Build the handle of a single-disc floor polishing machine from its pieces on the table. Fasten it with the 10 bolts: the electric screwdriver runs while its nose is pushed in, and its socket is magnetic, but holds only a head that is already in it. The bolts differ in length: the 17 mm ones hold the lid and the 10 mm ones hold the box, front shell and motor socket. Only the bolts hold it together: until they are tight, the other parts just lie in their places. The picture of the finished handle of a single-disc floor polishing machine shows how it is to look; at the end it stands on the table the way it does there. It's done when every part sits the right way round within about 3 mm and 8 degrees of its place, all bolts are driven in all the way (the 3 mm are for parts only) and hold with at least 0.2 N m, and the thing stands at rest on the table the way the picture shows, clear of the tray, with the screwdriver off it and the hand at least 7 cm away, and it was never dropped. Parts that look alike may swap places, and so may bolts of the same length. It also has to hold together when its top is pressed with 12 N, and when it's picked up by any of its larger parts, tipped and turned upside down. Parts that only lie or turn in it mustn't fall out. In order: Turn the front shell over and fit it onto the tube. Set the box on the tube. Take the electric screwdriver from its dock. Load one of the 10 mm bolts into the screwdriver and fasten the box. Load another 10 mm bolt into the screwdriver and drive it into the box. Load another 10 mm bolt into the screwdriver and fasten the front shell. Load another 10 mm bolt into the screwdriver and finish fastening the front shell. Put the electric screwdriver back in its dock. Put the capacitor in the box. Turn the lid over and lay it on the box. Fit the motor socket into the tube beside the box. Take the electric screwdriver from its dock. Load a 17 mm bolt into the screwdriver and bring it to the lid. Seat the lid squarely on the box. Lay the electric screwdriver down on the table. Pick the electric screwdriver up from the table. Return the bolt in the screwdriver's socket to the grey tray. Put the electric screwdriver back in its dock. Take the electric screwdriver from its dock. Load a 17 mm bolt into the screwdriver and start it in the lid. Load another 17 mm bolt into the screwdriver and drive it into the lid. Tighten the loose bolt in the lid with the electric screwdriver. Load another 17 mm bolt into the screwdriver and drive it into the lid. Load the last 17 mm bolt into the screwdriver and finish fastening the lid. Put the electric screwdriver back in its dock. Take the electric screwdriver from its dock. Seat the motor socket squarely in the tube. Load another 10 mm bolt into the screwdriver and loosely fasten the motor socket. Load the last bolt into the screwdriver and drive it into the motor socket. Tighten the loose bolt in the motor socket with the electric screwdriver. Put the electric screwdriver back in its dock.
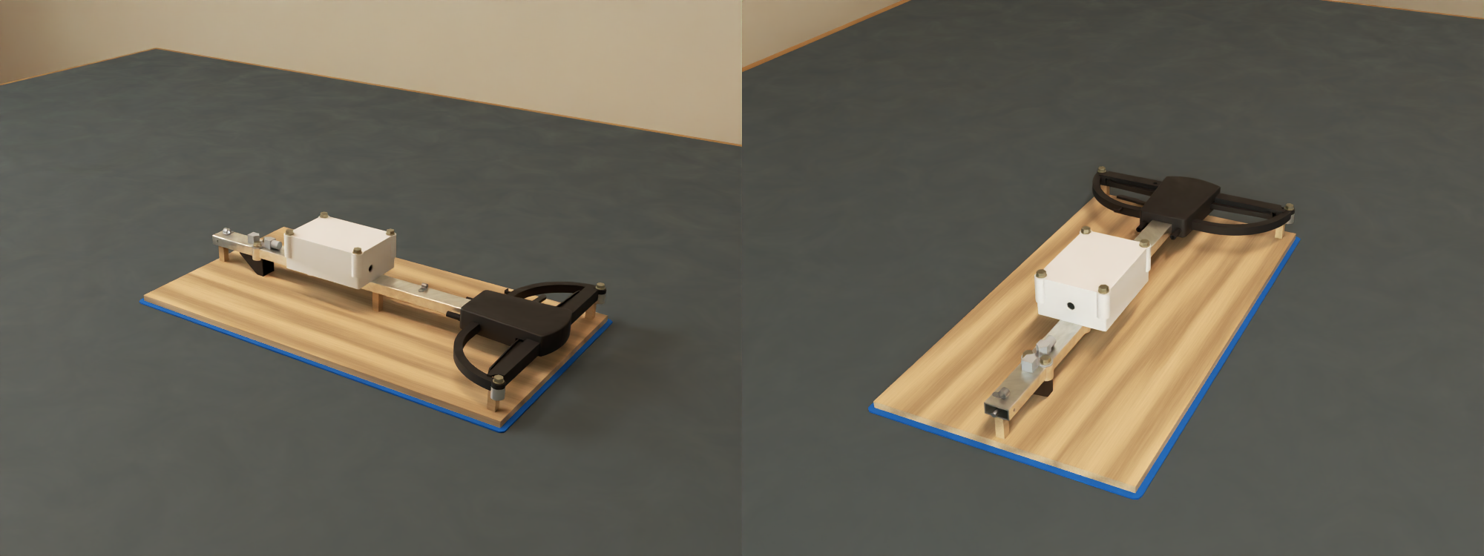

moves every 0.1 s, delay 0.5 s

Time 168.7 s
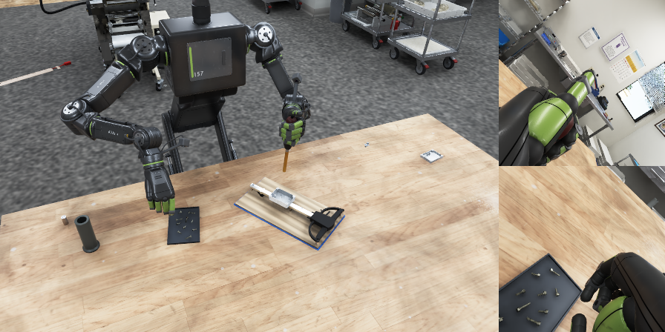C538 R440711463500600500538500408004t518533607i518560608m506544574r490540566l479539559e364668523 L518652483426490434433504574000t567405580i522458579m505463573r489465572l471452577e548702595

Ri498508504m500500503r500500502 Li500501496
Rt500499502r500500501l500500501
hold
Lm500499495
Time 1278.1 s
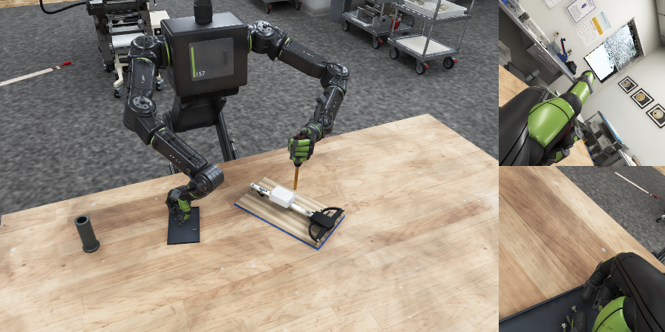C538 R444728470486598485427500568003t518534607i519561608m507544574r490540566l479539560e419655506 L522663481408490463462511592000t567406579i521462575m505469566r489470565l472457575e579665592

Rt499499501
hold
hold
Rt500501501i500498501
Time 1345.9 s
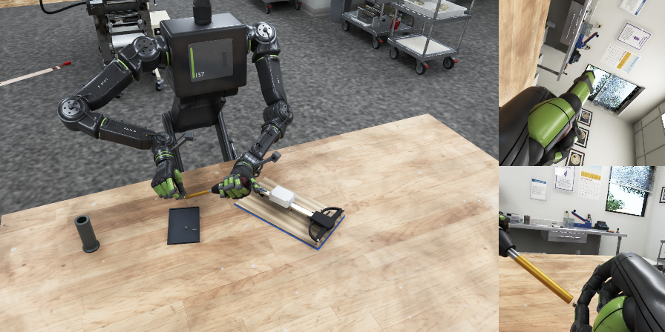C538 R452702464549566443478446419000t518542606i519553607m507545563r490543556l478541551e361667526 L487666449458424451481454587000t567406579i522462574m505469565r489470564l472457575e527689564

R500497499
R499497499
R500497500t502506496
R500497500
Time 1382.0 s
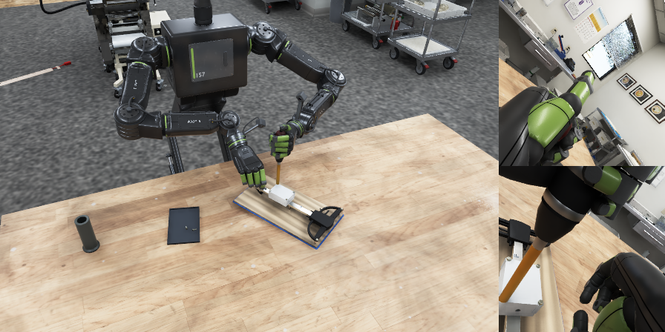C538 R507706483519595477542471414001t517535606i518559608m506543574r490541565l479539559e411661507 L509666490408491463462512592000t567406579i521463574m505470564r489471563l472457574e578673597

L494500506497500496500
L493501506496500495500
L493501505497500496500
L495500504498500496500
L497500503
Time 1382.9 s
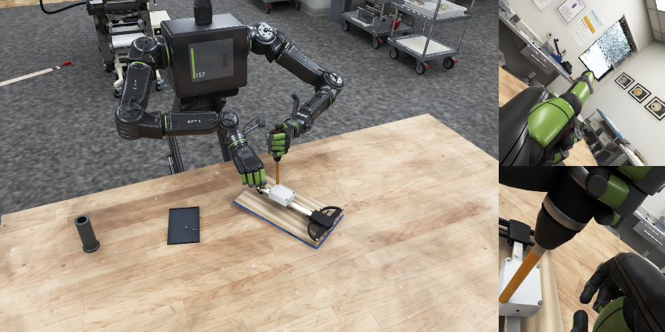C538 R507706483519595477542471414001t517535606i518559608m506543574r490541565l479539559e411661507 L506667492407495463463519591000t567406579i521463574m505470564r489471563l472457574e576677598

hold
L499498501
L500488501
L501475502499500499500
L501473502i501500496
L499486502
hold
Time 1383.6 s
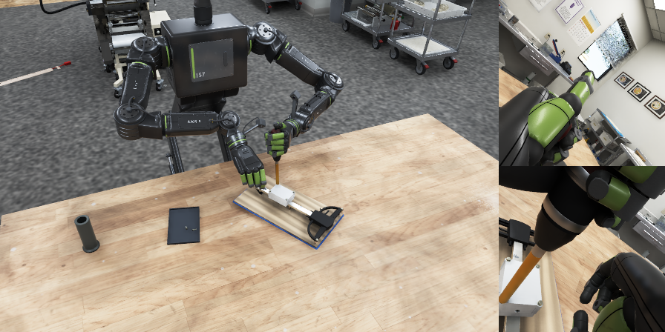C538 R507706483519595477542471414001t517535606i518559608m506543574r490541565l479539559e411661507 L506667493407496463463519591000t567406579i521463574m505470564r489471563l472457574e576677598

hold
L499497501m500497495r500498495
hold
hold
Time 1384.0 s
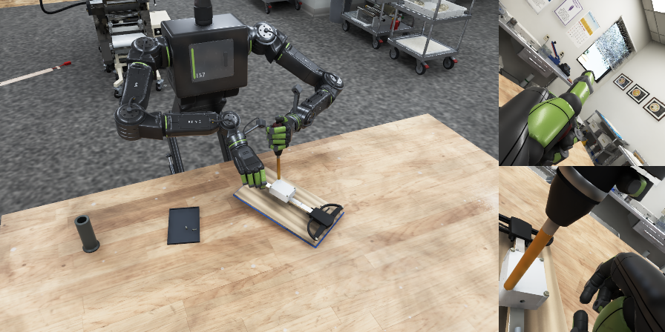C538 R507706483519595477542471414001t517535606i518559608m506543574r490541565l479539559e411661506 L507660493407495463463519591000t566406579i522463573m505470563r489471563l472457574e576678599

hold
Li500500496
hold
hold
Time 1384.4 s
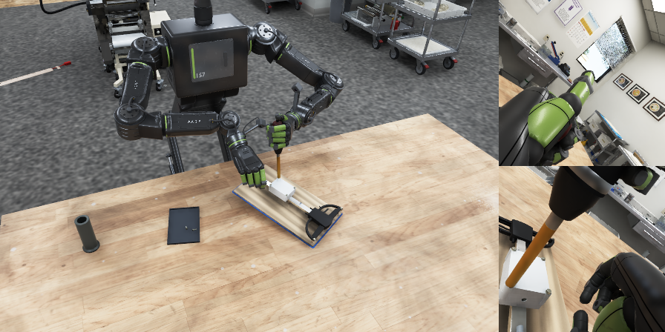C538 R507706483519595477542471414001t517535606i518559608m506543574r490541565l479539559e411661506 L507660493407495463463520591000t566406579i522463573m505470563r489471563l472457574e576677599

hold
hold
hold
hold
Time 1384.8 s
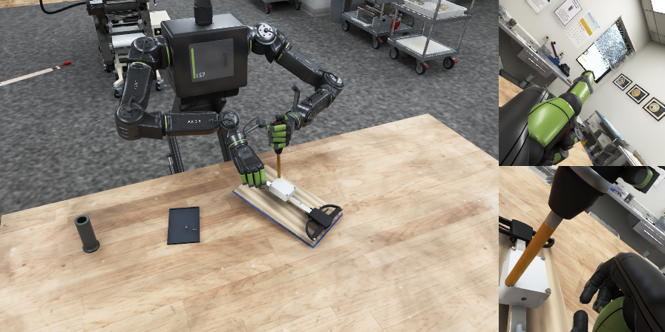C538 R507706483519595477542471414001t517535606i518559608m506543574r490541565l479539559e411661507 L507660493407495463463520591000t566406579i522463573m505470563r489471562l472457574e576677599

L499500500500500500500
L500501499501500501500
L502503498502500502500
L504504497502500502500
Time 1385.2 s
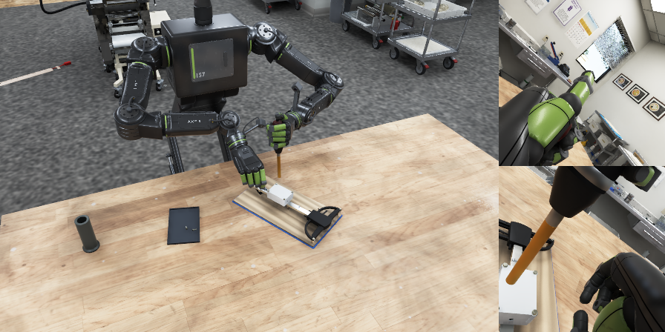C538 R507706483519595477542471414001t517535606i518559608m506543574r490541565l479539559e411661507 L506659493407495463463520591000t566406579i522463573m505470563r489471562l472457574e576677598

L504505497503500502500
L504505497503500503500
L503505497502500502500
L501504498501500501500
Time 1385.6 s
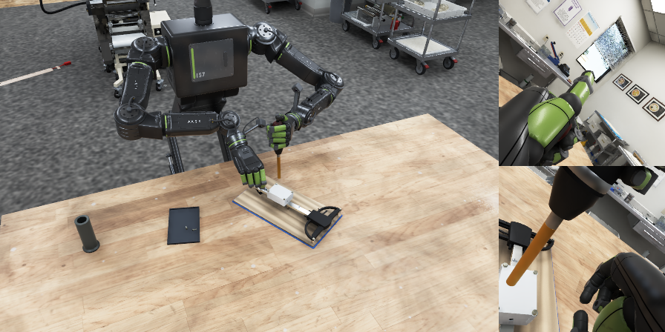C538 R507706483519595477542471414001t517535606i518559608m506543574r490541565l479539559e411661507 L507660492407494463463519591000t566406579i522463573m505470563r489471562l472457574e577676598

L500504499501500500500
L498503500
L498502501
L498503502
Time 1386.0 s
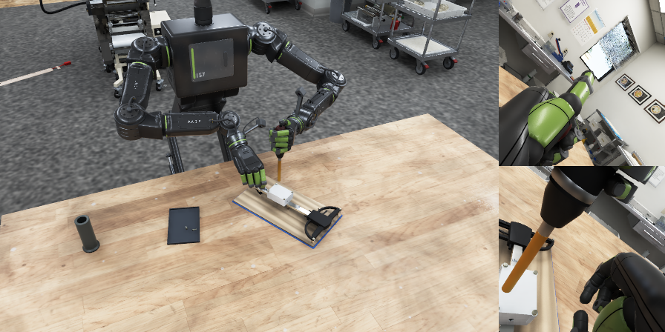C538 R507706483519595477542471414001t517535606i518559608m506543574r490541565l479539559e411661506 L509663491408491463462514591000t566406579i522463573m505470563r489471562l472457574e578673597

L499503501
L499501501
hold
L498499501
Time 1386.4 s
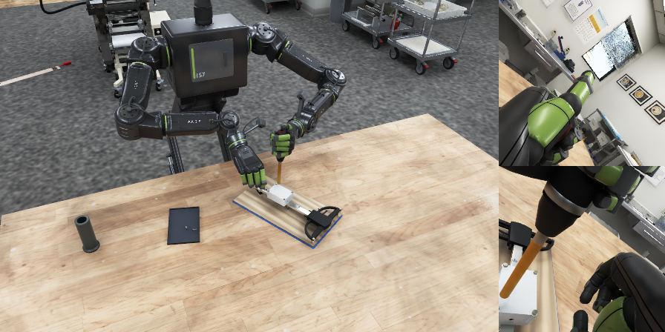C538 R507706483519595477542471414001t517535606i518559608m506543574r490541565l479539559e411661506 L509665490408491463462513592000t566406579i522463573m505470563r489471562l472457574e578673597

L499498500
L499497500
L500495500501500500500
L502496499502500502500
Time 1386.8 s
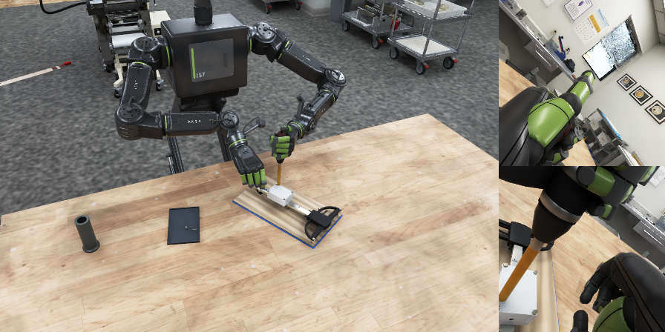C538 R507706483519595477542471414001t517535606i518559608m506543574r490541565l479539559e411661506 L509667490408491463462513592000t566406579i522463573m505470563r489471562l472457574e578673597

L505497497502500503500
L506498496503500503500
L505497496503500503500
L503498497503500503500
L502498498
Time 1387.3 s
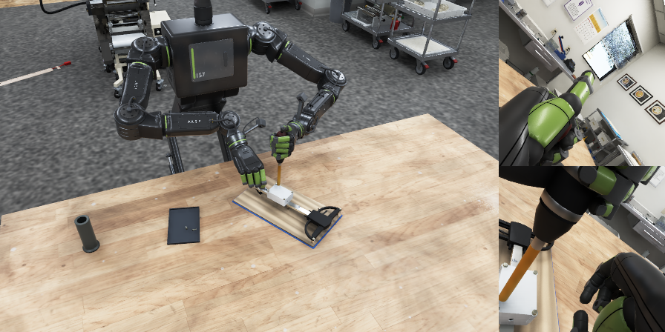C538 R507706483519595477542471414001t517535606i518559608m506543574r490541565l479539559e411661507 L510666490408490463462511592000t566406579i522463573m505470563r489471562l472457574e578672596

hold
L499498501
hold
hold
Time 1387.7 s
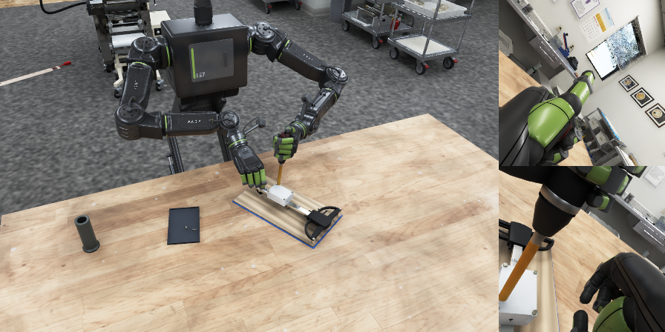C538 R507706483519595477542471414001t517535606i518559608m506543574r490541565l479539559e411661507 L512665488408486462461505592000t566406579i522463573m505470563r489471562l472457574e579669595

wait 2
L499495501
L498482501501500500500
L498472501
L498479502
hold
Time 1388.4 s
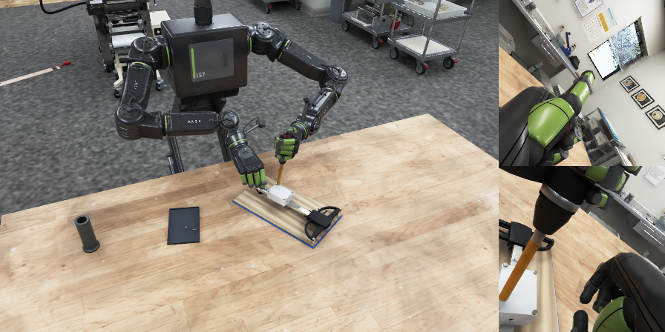C538 R507706483519595477542471414001t517535606i518559608m506543574r490541565l479539559e411661507 L513665487409486462461504592000t566406579i522463573m505470563r489471562l472457574e579669595

L499498501
hold
hold
hold
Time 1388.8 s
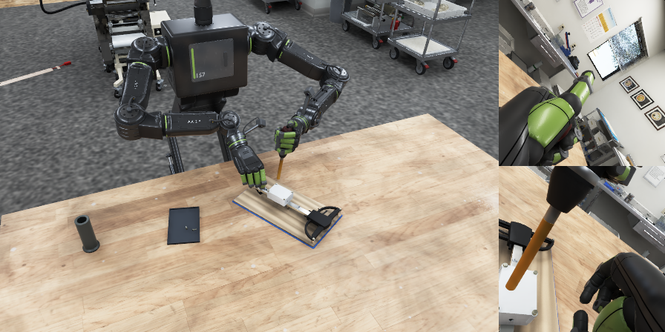C538 R507706483519595477542471414001t517535606i518559608m506543574r490541565l479539559e411661507 L513658487409486462461503592000t566406579i522463573m505470563r489471562l472457574e579668596

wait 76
Li500500496
hold
hold
hold
hold
hold
hold
hold
hold
hold
hold
hold
hold
hold
hold
hold
hold
hold
hold
hold
hold
hold
hold
hold
hold
hold
hold
hold
hold
hold
hold
hold
hold
hold
hold
hold
R499496501
R499492501
R493486498501500501500
R485481495
R473480492503500502500e476483497
R462483489505500503500
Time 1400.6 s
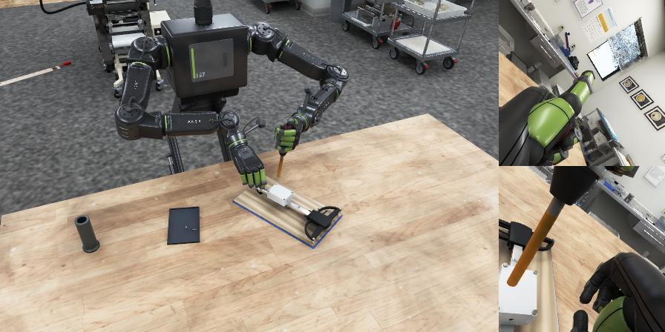C538 R507706483519595477542471414001t517535606i518559608m506543574r490541565l479539559e411661506 L513658487409486462461503592000t566406579i521463573m505470563r489471562l472457574e579668596

R454485485505500504500
R452487484506500504500e459484505
R451488484506500505500
R451489485506500505500
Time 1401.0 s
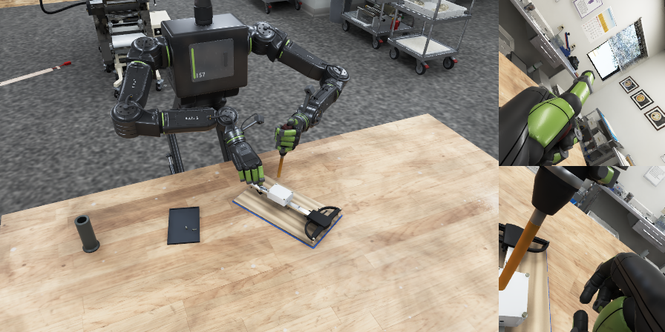C538 R503700481518596478543472414001t517535606i518559608m506543574r490541565l479539559e405656505 L513658487409486462461503592000t566406579i521463573m505470563r489471562l472457574e579668596

R451488485506500505500
R450487484506500504500e466485513
R451487483505501504500 Le500497499
R453487484505501504500
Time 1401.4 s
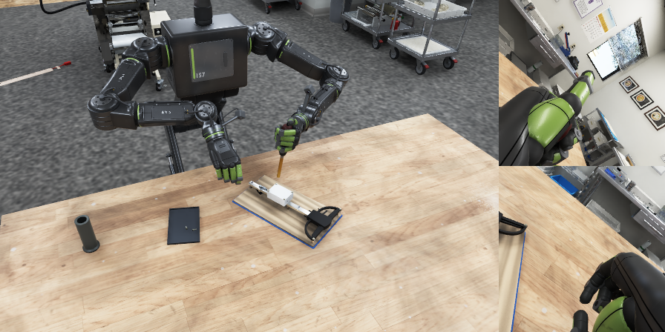C538 R484695475512598486544482412001t517535606i518559608m506543574r490541565l479539559e388650507 L513658487409486462461503592000t566406579i521463573m505470563r489471562l472457574e579668596

R463489487504500504500
R474494492504500503500
R486495496
hold
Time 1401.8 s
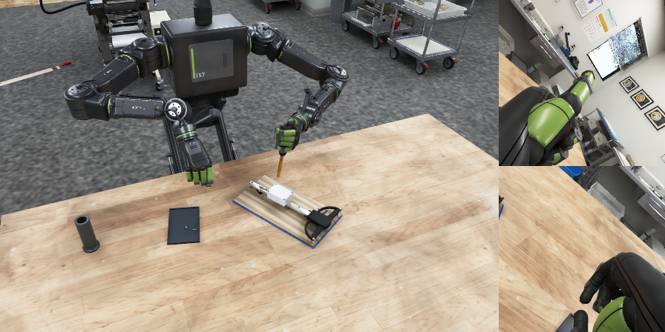C538 R462690468505600494545493411001t517535606i518559608m506543574r490541565l479539559e372644513 L513658487409486462461503592000t566406579i521463573m505470563r489471562l472457574e579669596

hold
hold
hold
hold
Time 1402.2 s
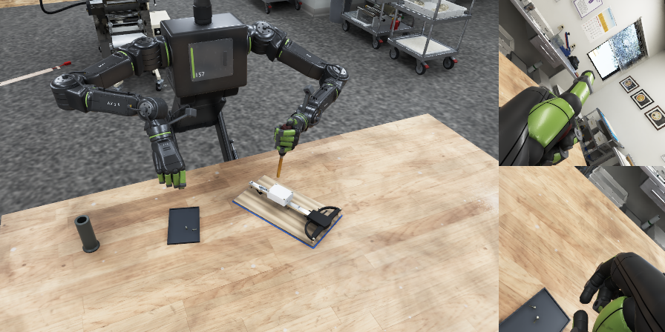C538 R448686463501600500544500410001t517535606i518559608m506543574r490541565l479539559e366641517 L513658487409486462461503592000t566406579i521463573m505470563r489471562l472457574e579668596

B500497497
B502489485
B504476468
B505464452
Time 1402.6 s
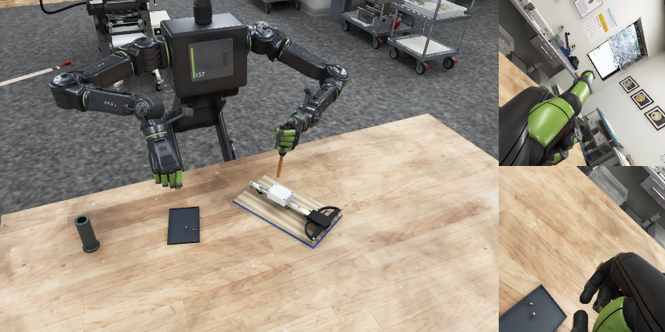C538 R447686463501600500544500410001t517535606i518559608m506543574r490541565l479539559e366641517 L513658487409486462461503592000t566406579i521463573m505470563r489471562l472457574e579668596

B505454441
B506449434
B506448433
B505452437
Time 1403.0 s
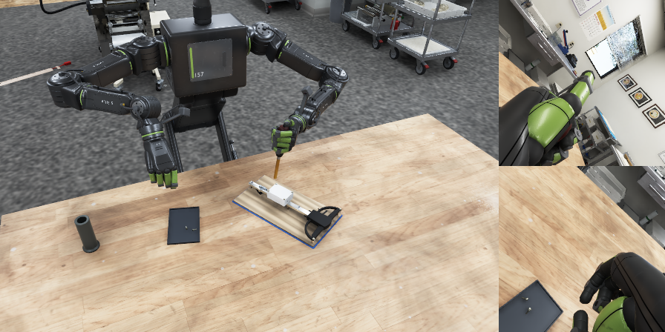C538 R438686462500600500540500408001t517535606i518559608m506543574r490541565l479539559e358641518 L505658483407485466465504594000t566406579i521463573m505470563r489471562l472457574e574668587

B504459446
B504470459
B502483477
hold
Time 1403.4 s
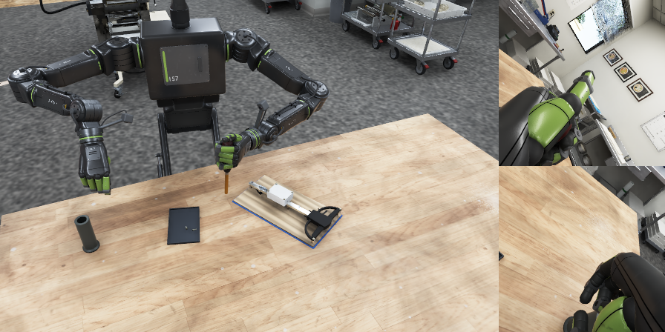C538 R389687458501600500522500402001t517535606i518559608m506543574r490541565l479539559e323641529 L458658466402486484484503599000t566406579i521463573m505470563r489471562l472457574e549668556

hold
R502498501500500501500 L503498501500500500500
hold
hold
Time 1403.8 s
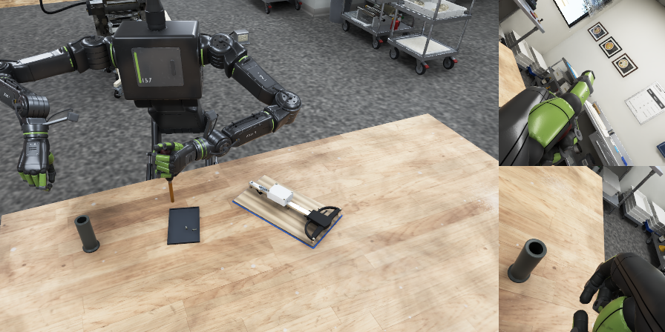C538 R358687461501600500510500400001t517535606i518559608m506543574r490541565l479539559e302641540 L427658461401486497496503600000t566406579i521463573m505470563r489471562l472457574e529668539

hold
hold
hold
hold
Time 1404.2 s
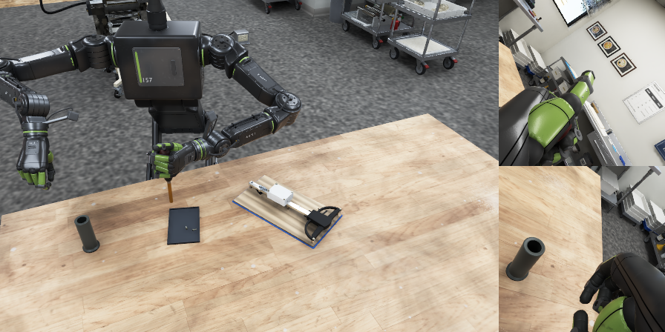C538 R360686461500600500510500401001t517535606i518559608m506543574r490541565l479539559e302641540 L430658461401485496496503600000t566406579i521464573m505470563r489471562l472457574e529668539

hold
hold
hold
hold
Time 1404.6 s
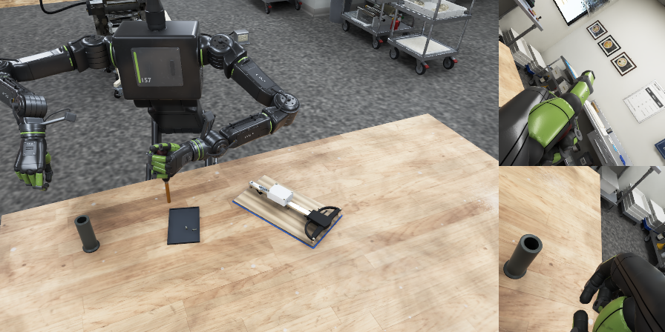C538 R359686461500600500510500401001t517535606i518559608m506543574r490541565l479539559e302641540 L429658461401485496496503600000t566406579i521464573m505470563r489471562l472457574e529668539

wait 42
L495497500
L488496498
L477494495499499499500
L467491491498498498500
L460490488498498498500
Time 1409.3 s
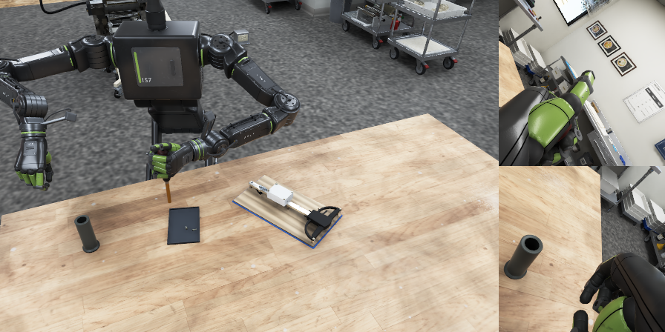C538 R359686461500600500510500401001t517535606i518559608m506543574r490541565l479539559e302641540 L429658461401485496496503600000t566406579i521464573m505470563r489471562l472457574e529668539

L456489486498498499500
L453489485498497499500
L453489485498497499500
L453489487498497498500
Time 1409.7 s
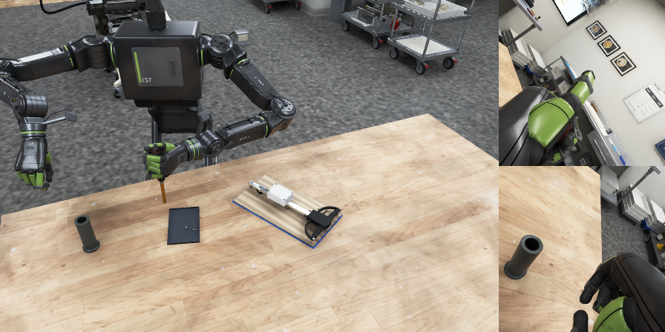C538 R359686461500600500510500401001t517535606i518559608m506543574r490541565l479539559e302641540 L421656459401486496495504600000t566406579i521464573m505470563r489471562l472457574e517681537

L452487488498498498500
L452487488498498499500
L454488488498497499500e454484488
L459491490498497498500
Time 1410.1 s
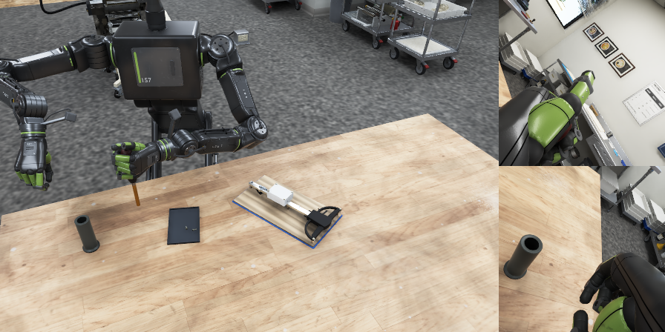C538 R359686461500600500510500401001t517535606i518559608m506543574r490541565l479539559e302641540 L402652452401487493493507599000t566406579i521464573m505470563r489471562l472457574e493689531

L467494491498498498500e473480490
L479497495
L491499499m500497495
L498500501
